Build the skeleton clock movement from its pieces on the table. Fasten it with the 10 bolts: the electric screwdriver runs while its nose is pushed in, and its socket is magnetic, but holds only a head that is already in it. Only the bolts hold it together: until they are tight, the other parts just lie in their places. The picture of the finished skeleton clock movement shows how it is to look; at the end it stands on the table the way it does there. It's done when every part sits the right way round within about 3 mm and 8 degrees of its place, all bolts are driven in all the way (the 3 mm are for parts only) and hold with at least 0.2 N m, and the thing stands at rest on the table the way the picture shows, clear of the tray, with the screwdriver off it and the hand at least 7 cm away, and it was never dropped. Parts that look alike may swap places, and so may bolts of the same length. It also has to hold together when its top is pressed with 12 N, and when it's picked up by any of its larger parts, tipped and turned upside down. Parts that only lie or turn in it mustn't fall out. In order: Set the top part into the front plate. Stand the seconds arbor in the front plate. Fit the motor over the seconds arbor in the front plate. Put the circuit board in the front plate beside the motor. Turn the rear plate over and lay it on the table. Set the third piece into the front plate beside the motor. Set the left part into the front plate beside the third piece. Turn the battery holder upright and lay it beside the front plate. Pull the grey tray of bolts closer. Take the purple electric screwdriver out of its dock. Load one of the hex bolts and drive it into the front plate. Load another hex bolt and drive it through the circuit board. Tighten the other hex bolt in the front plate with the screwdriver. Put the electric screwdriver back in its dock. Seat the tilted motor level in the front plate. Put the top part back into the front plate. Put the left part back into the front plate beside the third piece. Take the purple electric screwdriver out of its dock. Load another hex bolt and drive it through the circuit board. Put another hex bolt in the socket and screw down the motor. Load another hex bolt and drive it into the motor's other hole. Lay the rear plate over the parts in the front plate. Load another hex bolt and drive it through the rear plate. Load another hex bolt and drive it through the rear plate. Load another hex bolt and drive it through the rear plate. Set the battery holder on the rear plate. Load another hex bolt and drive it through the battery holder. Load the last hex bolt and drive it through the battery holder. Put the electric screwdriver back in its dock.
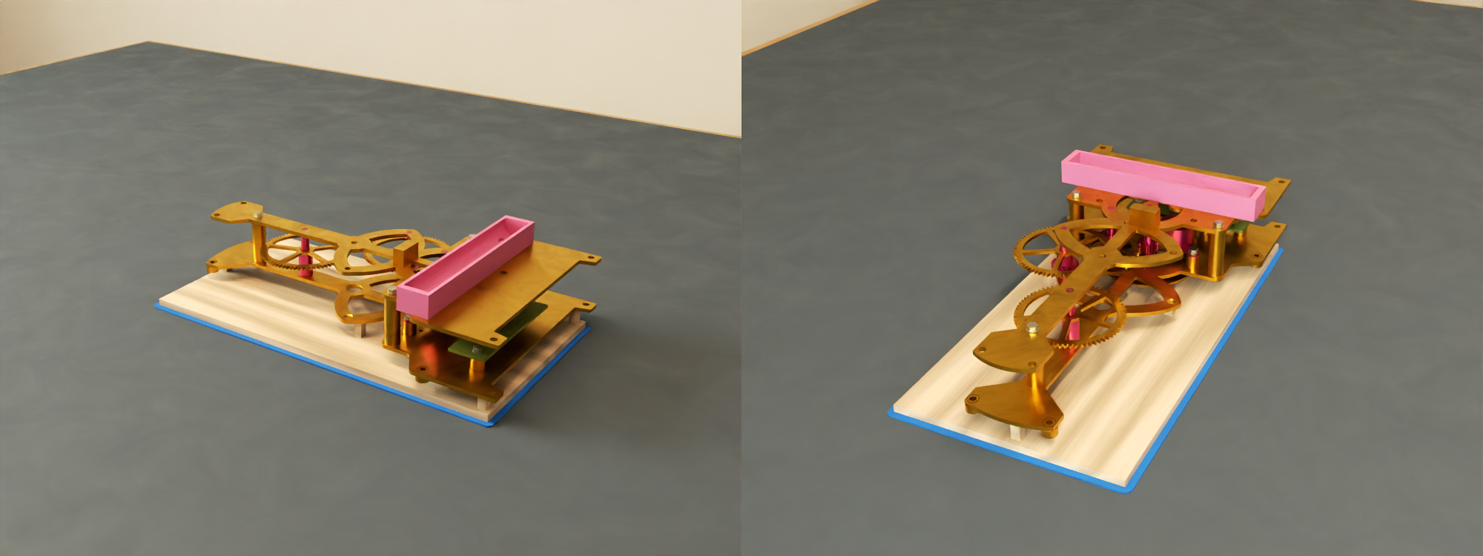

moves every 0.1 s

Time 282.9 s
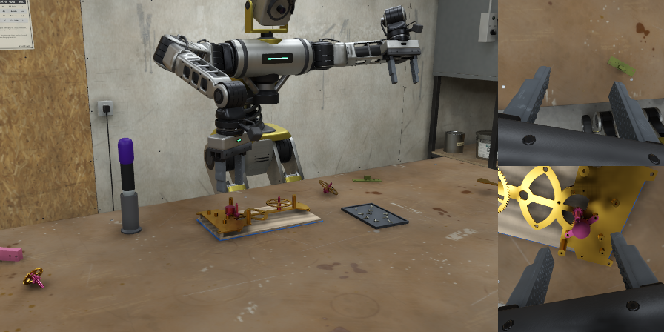C514 R489590542499600502444501417060e449515597 L621540654511591459403500476062e636519740

R507486507499498500500
R515480514499497499500
R527487525499495497500
R536497534499493496500
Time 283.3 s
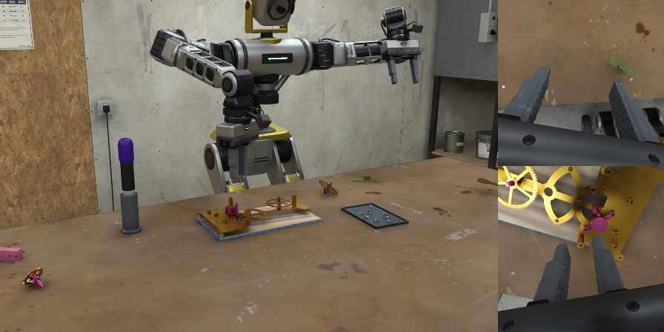C514 R496584549501600500448501415024e447511598 L621540655511591459403500476062e636519740

R539501537499492496500
R539501537499492496500e506494499
R539502538500492496500
R540503538500491496500
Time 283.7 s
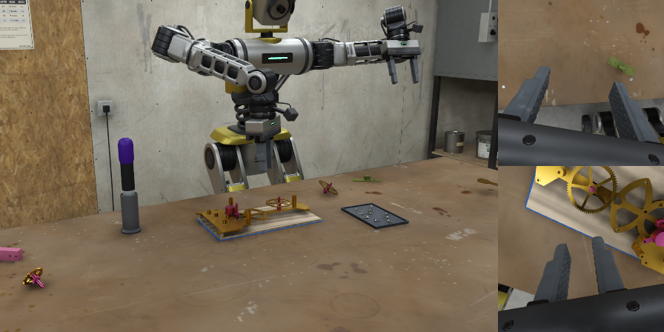C514 R513585565506600499459502409024e449508598 L621540654510591459403500476062e636518740

R540503537500492496500
R540501537499492496500e519495497
R539501538499492496500
R539501539499492496500
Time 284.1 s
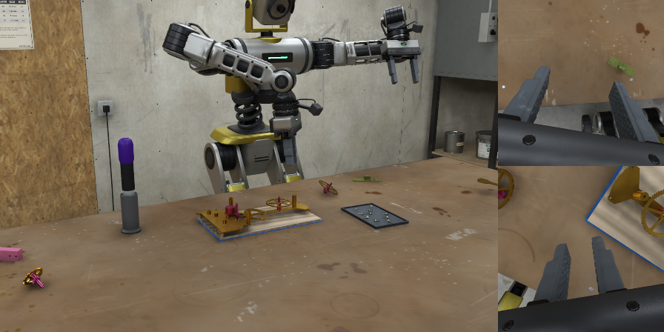C514 R530586581512599499471502404024e457507597 L621540655511591459403500476062e636518740

R539501538499492496500
R540500537499492495500e529497500
R540501537499492495500
R539501538500492496500
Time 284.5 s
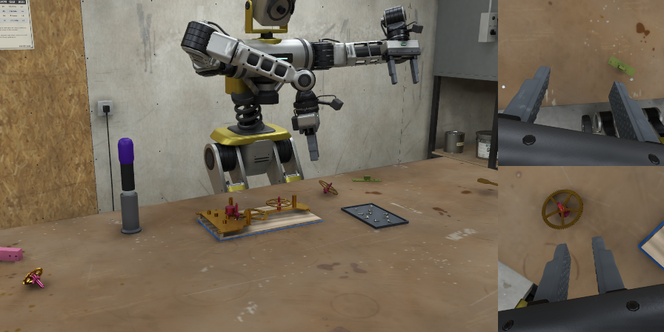C514 R547586598518598499482502402024e469506597 L621540654511591459403500476062e636519740

R539501539500492496500
R539501538499492496500
R539501538499492496500e538499508
R538501538499492496500
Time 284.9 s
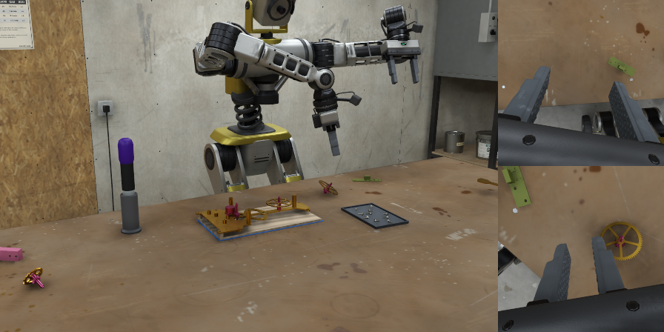C514 R564587615524597500495502400024e486507599 L621540654511591459403500476062e636519740

R538501538499492495500
R536502537499492496500
R532503531499493496500
R526504524500495497500
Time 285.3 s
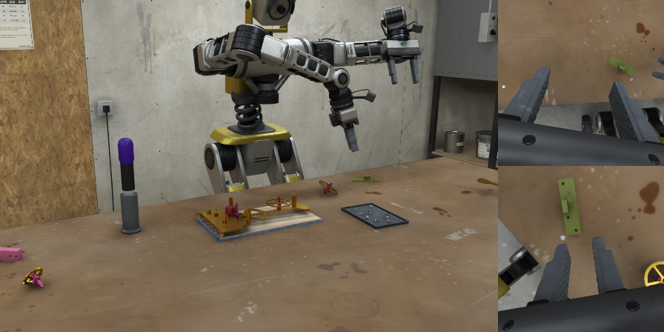C514 R578587629528596502505500400024e501509605 L621540655511591459403500476062e636518740

R518507513500497498500
R510510506
hold
R501502500
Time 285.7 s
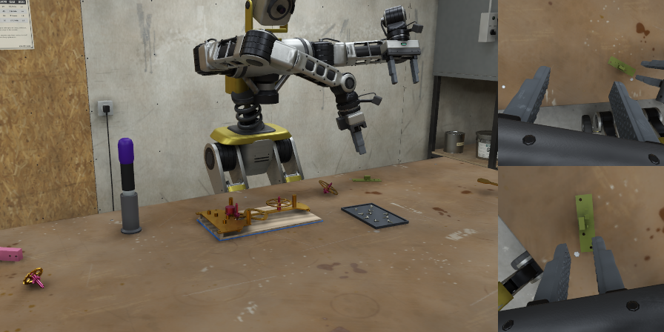C514 R585591634530595503509500400024e506512607 L621540654511591459403500476062e636518740

hold
R500500500
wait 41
R501503500500500500495
R505513500500503500500
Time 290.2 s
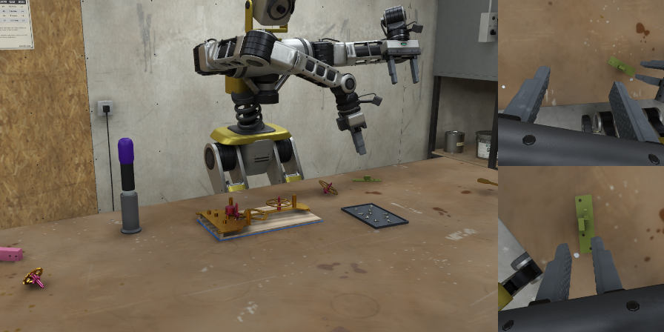C514 R585592634531595503508500400019e506512607 L621540654511591459403500476062e636518740

R509524501500506500500
R510527502500507500500e515513509
R509524502500506500500
R506518501500505500500
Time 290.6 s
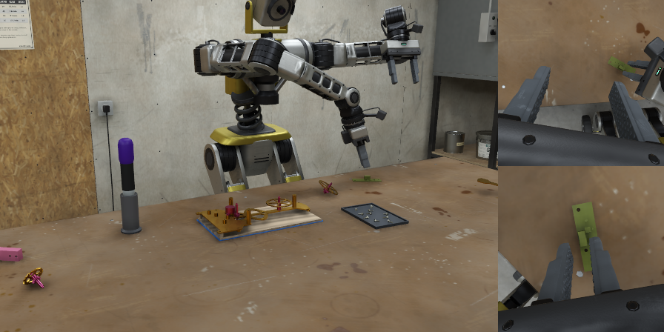C514 R589602635530595500499500400019e512518610 L621540654511591459403500476062e636519740

R503512500500504500500
R501506500
hold
hold
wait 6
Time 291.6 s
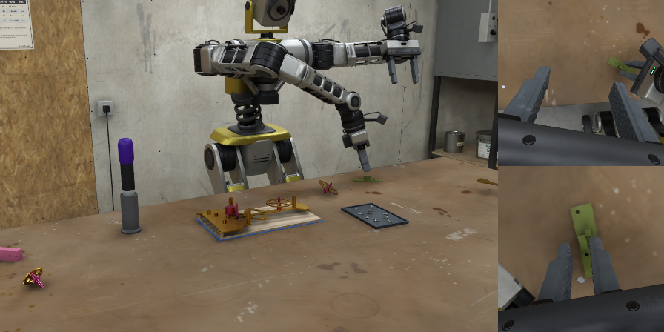C514 R590605635530595499497500400019e513520611 L621540654511591459403500476062e636519740

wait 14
R501502500
R502508499
R503512499
R503511500
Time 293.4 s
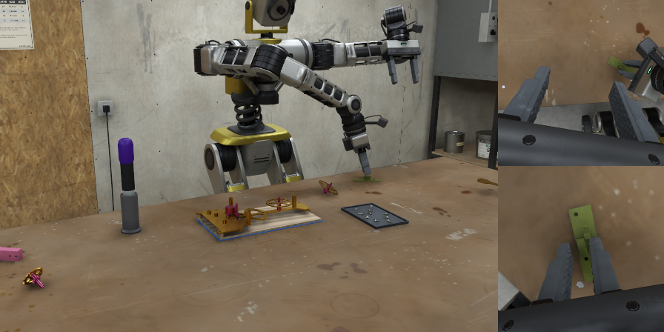C514 R591608635530595499497500400019e514522612 L621540654511591459403500476062e636519740

R502507500
hold
hold
R500500500499500500481
